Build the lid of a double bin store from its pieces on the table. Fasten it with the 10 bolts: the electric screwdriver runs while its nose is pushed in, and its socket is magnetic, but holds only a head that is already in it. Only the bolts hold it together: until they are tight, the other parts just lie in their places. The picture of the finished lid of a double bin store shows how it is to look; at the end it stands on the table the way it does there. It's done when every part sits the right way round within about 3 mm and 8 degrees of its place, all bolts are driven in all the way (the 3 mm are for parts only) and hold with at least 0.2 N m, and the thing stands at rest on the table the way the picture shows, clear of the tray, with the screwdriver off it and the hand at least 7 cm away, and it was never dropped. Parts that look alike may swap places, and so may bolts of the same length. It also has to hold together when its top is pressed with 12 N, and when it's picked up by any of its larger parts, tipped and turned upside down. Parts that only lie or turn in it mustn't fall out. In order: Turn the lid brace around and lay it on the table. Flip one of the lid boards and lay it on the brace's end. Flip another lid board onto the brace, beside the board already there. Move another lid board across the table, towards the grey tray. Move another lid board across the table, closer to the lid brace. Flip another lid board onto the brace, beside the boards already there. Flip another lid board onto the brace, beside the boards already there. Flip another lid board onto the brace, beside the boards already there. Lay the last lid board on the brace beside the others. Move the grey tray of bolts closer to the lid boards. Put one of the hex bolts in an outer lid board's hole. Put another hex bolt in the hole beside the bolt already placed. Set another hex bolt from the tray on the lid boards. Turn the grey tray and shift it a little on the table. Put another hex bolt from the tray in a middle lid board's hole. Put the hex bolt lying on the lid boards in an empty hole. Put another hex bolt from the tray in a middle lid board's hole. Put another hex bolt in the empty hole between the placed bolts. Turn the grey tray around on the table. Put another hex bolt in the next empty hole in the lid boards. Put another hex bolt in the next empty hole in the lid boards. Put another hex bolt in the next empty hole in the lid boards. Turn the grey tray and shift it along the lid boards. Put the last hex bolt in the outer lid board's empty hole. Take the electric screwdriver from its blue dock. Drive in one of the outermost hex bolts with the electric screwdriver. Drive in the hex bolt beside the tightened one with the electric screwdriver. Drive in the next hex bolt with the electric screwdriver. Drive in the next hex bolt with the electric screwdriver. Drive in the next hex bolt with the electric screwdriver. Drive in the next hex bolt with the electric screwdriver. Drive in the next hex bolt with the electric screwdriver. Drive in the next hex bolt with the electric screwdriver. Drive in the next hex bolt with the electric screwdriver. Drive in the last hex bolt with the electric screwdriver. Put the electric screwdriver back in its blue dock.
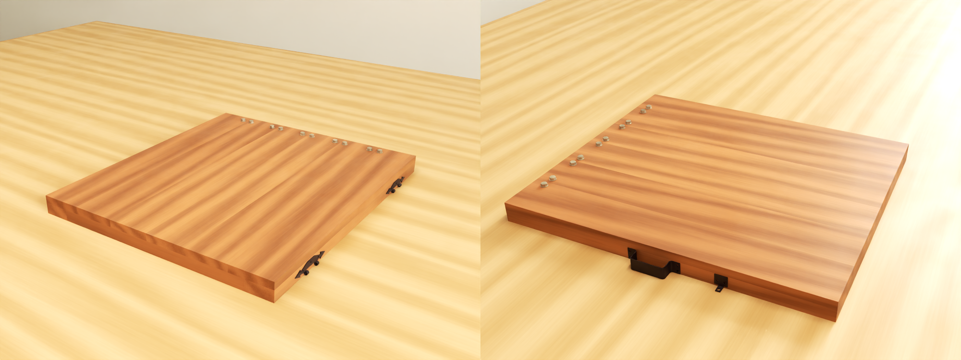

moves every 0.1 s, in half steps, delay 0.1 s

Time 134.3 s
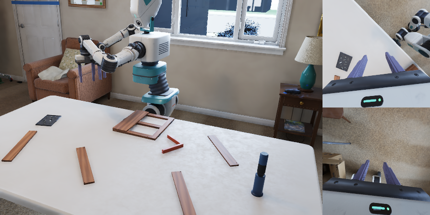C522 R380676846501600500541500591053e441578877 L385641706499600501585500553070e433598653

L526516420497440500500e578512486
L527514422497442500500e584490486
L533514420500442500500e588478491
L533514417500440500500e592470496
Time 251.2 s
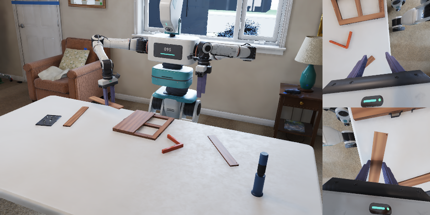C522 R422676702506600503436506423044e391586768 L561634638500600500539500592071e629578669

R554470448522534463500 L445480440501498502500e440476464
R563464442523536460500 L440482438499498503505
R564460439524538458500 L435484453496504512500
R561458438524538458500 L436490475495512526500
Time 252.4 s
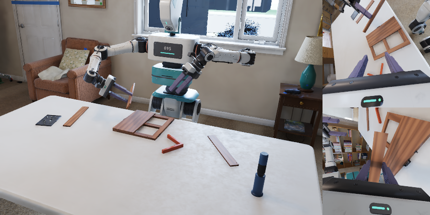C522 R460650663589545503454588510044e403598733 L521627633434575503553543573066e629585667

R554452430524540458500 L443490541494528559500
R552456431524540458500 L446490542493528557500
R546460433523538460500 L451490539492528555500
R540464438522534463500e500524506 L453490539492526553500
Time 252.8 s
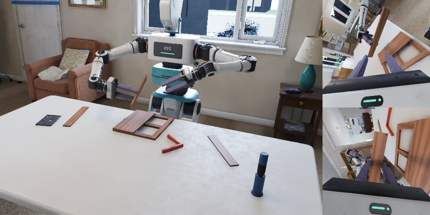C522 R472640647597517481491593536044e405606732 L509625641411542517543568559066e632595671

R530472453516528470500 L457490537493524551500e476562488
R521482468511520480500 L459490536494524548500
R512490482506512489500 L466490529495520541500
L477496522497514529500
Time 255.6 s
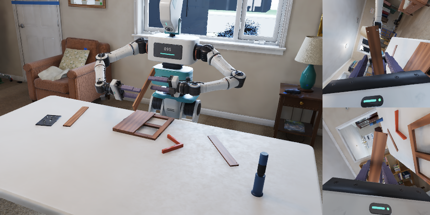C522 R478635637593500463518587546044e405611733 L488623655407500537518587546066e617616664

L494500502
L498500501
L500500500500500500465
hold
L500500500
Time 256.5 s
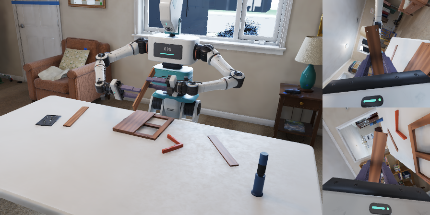C522 R478635637593500463518587546044e405611733 L486623656407500537518587546044e616617664

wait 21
R500500500500500500524
hold
hold
hold
hold
hold
hold
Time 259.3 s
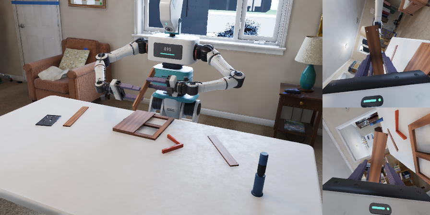C522 R478635637593500463518587546068e405611733 L486623656407500537518587546044e616617664

hold
R496500502
R485500506
R467500516
R447502528499498503500 L501504502499500498500
R438502538494492507500 L500510504495502493500
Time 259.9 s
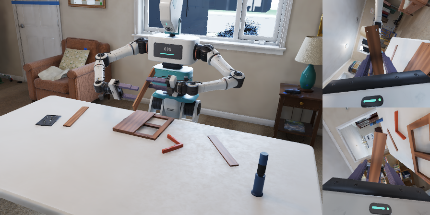C522 R473635640593501463518587546068e403610737 L486623656407500537519587546044e616616664

R445504544489482515500 L499524507488506486500
R455504549482472525500 L499540509481510475500
R462502555476464531500 L503558512471512462500
R464500560471460536500 L505568513466514454500
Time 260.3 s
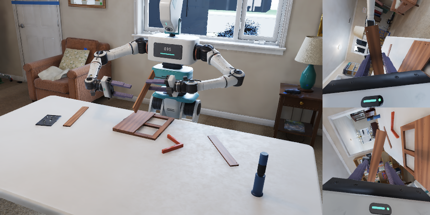C522 R462635649596509474503592540068e402607738 L486628658410513541530588538044e615613661

R464502565470458538500 L506574510462516451500e466430469
R461502563470458538500e498452490 L509576507462516451500
R459500562473458539500 L510574504462514451500
R460498560473458539500 L512572504463514452500
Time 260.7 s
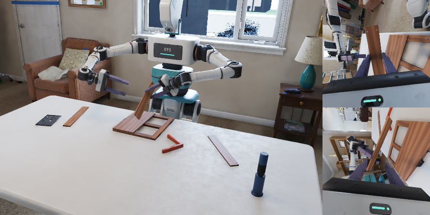C522 R454636662595533499468594514068e401599736 L487645660427555541563577509044e607598655

R460500555472458537500 L512570504464514454500
R458500552473460535500 L512566504466516454500
R457500554474460537500 L514566503465516452500
R456502557472458537500 L514564498463514452500
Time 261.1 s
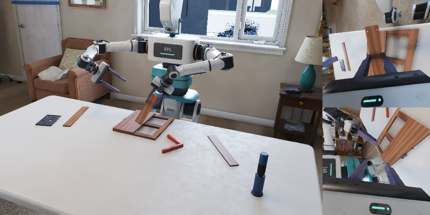C522 R443636676576563517441578477068e399587740 L490662661462589526588544480044e586584650

R456502557472458537500 L513562499465514456500
R454500556472458537500 L511558500469514461500e392474512
R454498551472458537500 L508552499477510470500
R454498547472460537500 L504542500487506484500
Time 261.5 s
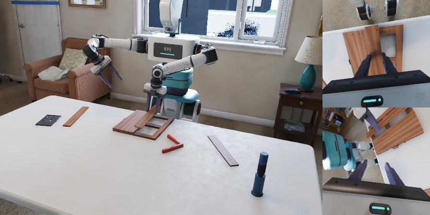C522 R434636687552583521435554447068e396581748 L492674661492599507593510465044e568579651

R454496545474462537500 L503532501495502493500
R454494545476462536500 L500518500
R455496542475462534500 L498508501
R459496536478466531500
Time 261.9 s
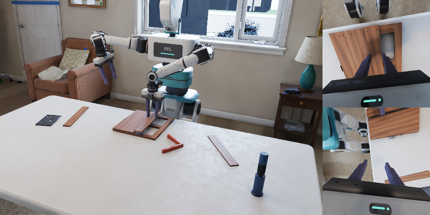C522 R423635699516598510447517417068e392578766 L493682661500600501593501463044e560582652

R470496527484474524500
R481500517491484515500
R490500508496492506500
hold
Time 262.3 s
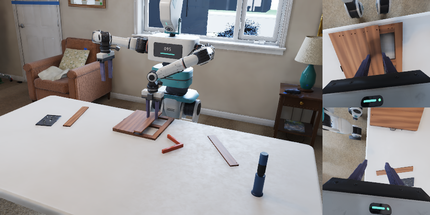C522 R417635704500600500460500408068e391579773 L493682661500600501593501463044e560582652

R502500499
hold
hold
hold
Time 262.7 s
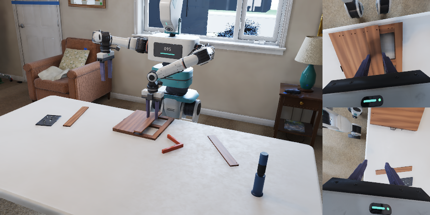C522 R417635704500600500461500408068e391579774 L493682661500600501593501463044e560582652

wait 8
L500502500
L500506500498500501500
L499512503
L499512503
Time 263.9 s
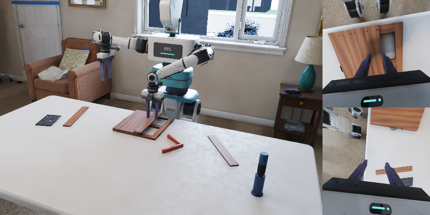C522 R417635704500600500461500408068e391579773 L493683661499600500593501463044e560582652

L501508502
L501504502
L499502503
hold
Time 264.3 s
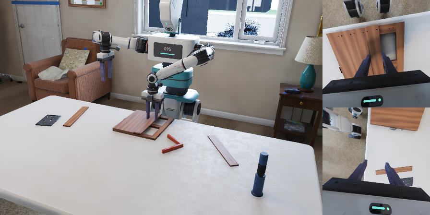C522 R417635704500600500461500408068e391579773 L493684661499600500593501463044e560583652

hold
L499498503
hold
L500500500500502500514
L500500500500500500509
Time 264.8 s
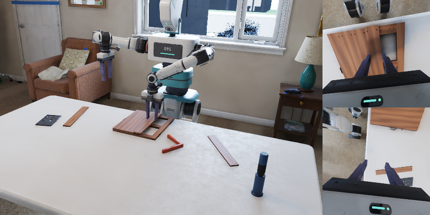C522 R417635704500600500461500408068e391579773 L493684662499600500593501463044e559583652

hold
hold
hold
hold
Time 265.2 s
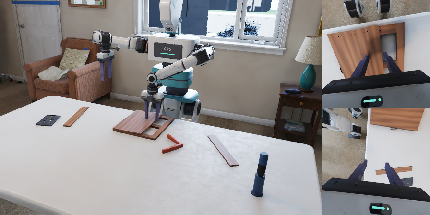C522 R417635704500600500461500408068e391579773 L492684662499600500593501463058e559583652

hold
L500500500500500500505
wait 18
L500498500
L502496499
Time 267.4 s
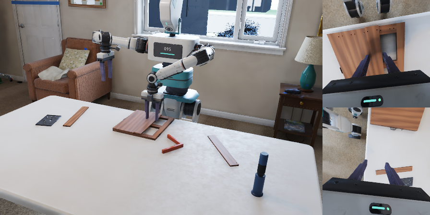C522 R417635704500600500461500408068e391579773 L492684662499600500593501463053e559583652

L502492499500500500463
L501492497
L499494498
hold
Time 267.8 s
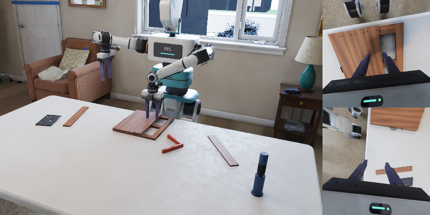C522 R417635704500600500461500408068e391579773 L493683662499600500593501463053e560582652

L500498500
L502500499
L500504500
L499508498
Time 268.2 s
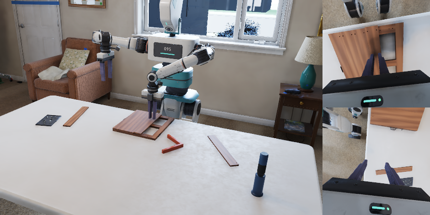C522 R417635704500600500461500408068e391579773 L493683662499600500593501463016e560582652

L499510498
L500510500
L498508501
hold
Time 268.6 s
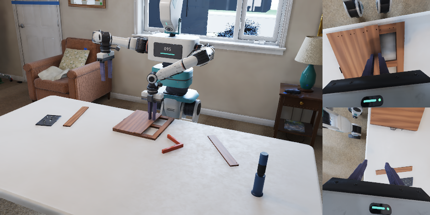C522 R417635704500600500461500408068e391579773 L493685661499600500593501463016e559583652

L497504499
L497504497500502500500
L496504495
L496504495
hold
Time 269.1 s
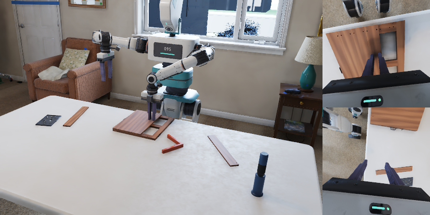C522 R417635704500600500461500408068e391579773 L492685661500600500592501462016e559584652

hold
L500496500
L500490500
L503484501
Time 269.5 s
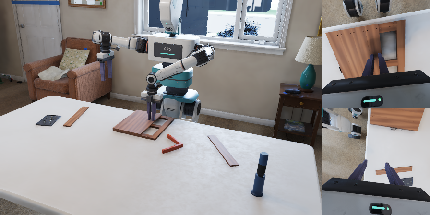C522 R417635704500600500461500408068e391579773 L492685661500600500592501462016e559584652

L503486501
L500490500
hold
hold
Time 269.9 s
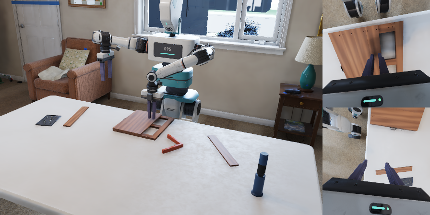C522 R417635704500600500461500408068e391579773 L492682661499600500592501462016e560582652

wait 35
R500500500500500500505
R491508495500506500500e502494499 L500496500
R481518484500514500500 L500490500
R464528471500528500500 L501482497
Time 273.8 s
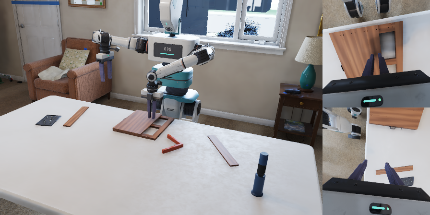C522 R415636703500600500458500409071e392579773 L492681661499600500592501462016e560582652

R450542462500540500497 L501476497
R440550453500546500500 L501478497
R439552451498548501500 L499482498
R438554450499550503500 L500488500
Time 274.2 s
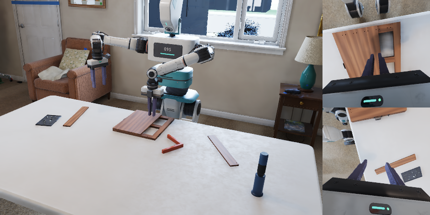C522 R404645694501600501432501426070e392580769 L492677660499600500592501462016e561580652

R436554449499552503500
R434556445498552501500
R432556444498552501500
R433554447499550503500e514514440
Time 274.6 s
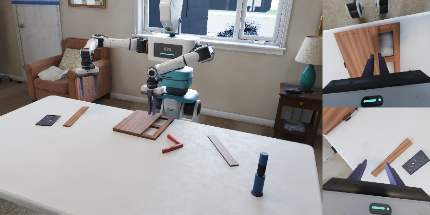C522 R390658682501600501409501458070e393584758 L492675660499600500592501462016e561579653

R438550448499548503500
R439548447498546501500
R442550448498546501500
R451544455497540503500
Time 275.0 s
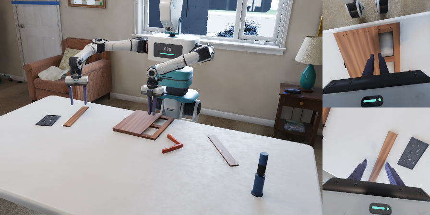C522 R376669671502600501400502494070e397588743 L492676660499600500592501462016e561579653

R467532466497528503500
R479520480499516503500 L500500500
R492508490
hold
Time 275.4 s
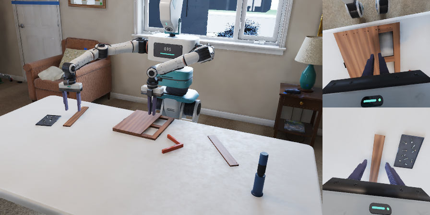C522 R370675665501600501401501513070e404595730 L492676660499600500592501462016e561579653

hold
hold
hold
hold
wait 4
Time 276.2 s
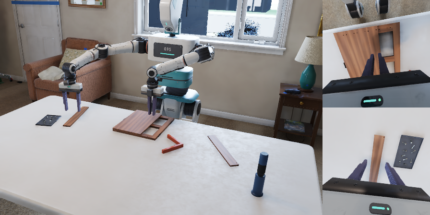C522 R370675665500600500401500512070e404595730 L492676660499600500592501462016e561579653

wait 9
R500502500
R500512500
R500526500
R502544499
R503554501
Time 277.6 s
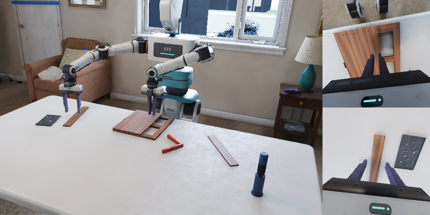C522 R370679665500600500401500512070e405596730 L492676660499600500592501462016e561579653

R501546502
R500534500
R497522499
R497512499
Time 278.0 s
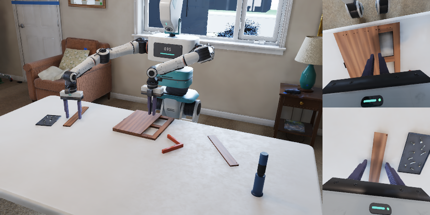C522 R370689665500600500401500512070e407602728 L492676660499600500592501462016e561579653

hold
hold
R500500500498500501461
hold
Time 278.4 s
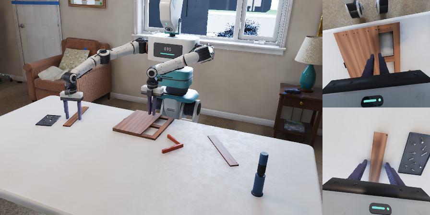C522 R370690665500600500401500512070e408603727 L492676660499600500592501462016e561579653

hold
hold
hold
hold
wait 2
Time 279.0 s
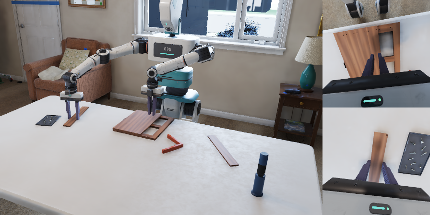C522 R370690665500600500401500512044e407603728 L492676660499600500592501462016e561579653

R500498500
R500492500
R498484501
R498474501
R500464500
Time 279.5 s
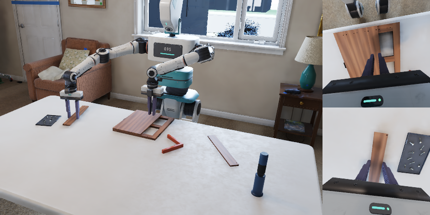C522 R370686665500600499401500512044e406601729 L492676660499600500592501462016e561579653

R500460500502500499500
R499464503
R500476500
R503486501
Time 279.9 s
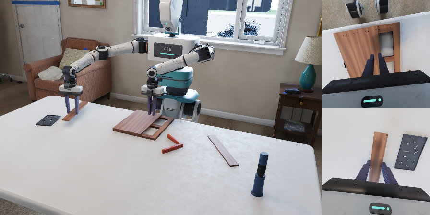C522 R369679665500600500401500512044e405598730 L492676660499600500592501462016e561579653

hold
R500498500
hold
hold
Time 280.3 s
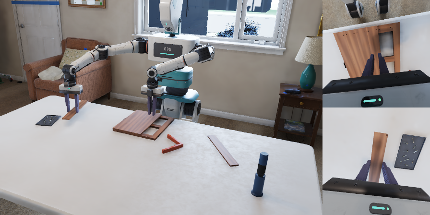C522 R370678665500600500401500512044e404596730 L492676660499600500592501462016e561579653

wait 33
L500500500500500500540
R514494498498500496500 L507496495502500506540
R533488495497502488500 L515492489505500511540
R557480492495504478500 L527484480508500520540
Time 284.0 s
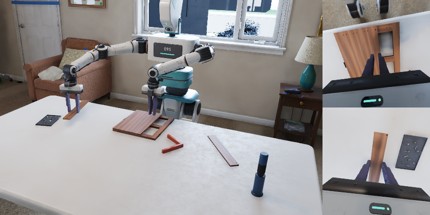C522 R372678665502600499401503513044e404596731 L493675659497600501592504462016e563579652

R578472490492504471500 L535480475513500531540e617506491
R589466490491504467500 L529480482517498543540
R593460490492504464500e486492523 L516480496522500549540
R599460488491504463500 L501486508523500551535e615556518
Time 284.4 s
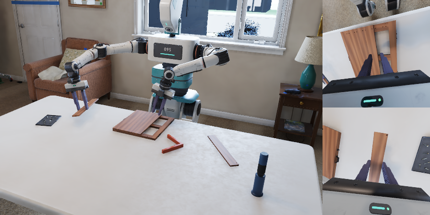C522 R392670662527596492405528515044e400594737 L499670656465593514586537465052e594584651

R601460489490504461500 L491490515521500552500
R601456489490504459500 L489478520521500552500
R601454487491506456500 L493464520521500552500
R602456484491506458500 L500442522520500550500
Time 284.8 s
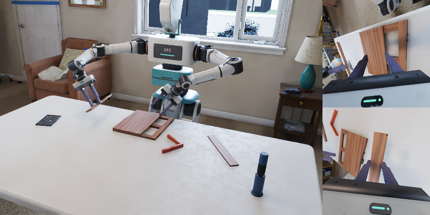C522 R414661660554583484419556515044e397596743 L498665659433569527564573474066e613598658

R598458486491504463500 L506424521520498550500
R580466489492502471500 L507426517517498543500
R557476492495502478500 L505442513514500533500
R545482493494502481500 L505450511512502530500e523538530
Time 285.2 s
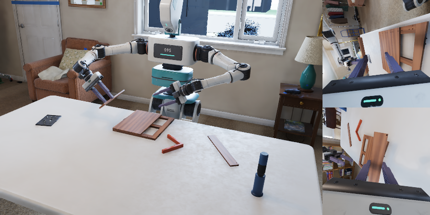C522 R430654657569569478432572514044e397599745 L499651662416543533540590484066e624605665

R543482495495502483500 L505450511511502528500e520558537
R550478495494504481500 L505448513511502528500e514576544
R560476493495504478500 L507448512512500530500e507584549
R565472491494502474500 L509446511512500530500e502584551
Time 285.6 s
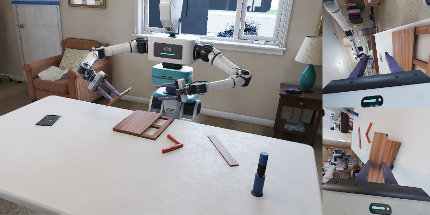C522 R441649656578557474444582512044e396601747 L501640665409522536520598492066e628617673

R573466489492502471500 L510448509511500528500e496574547
R584462489493504466500 L509456507510500524500e492558538
R590458487491506463500 L507470506507500517500e492538527
R590458487490506461500 L503486503
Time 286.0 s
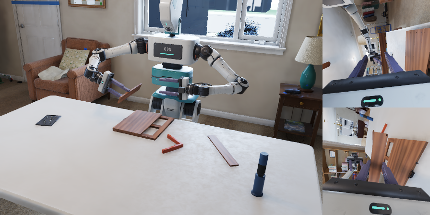C522 R459641653588536469465593508044e397606748 L503630667407502537501600499066e628632683

R585458487489504463500
R579460487490504465500
R567464490492504471500
R551472492495504478500
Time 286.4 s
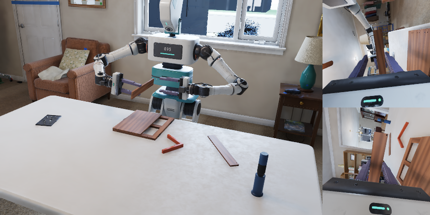C522 R477633650593509465491600502044e399615747 L503629667407500537500600500066e628634684

R530480494497502486500
R513490499
R503498501499500498500
hold
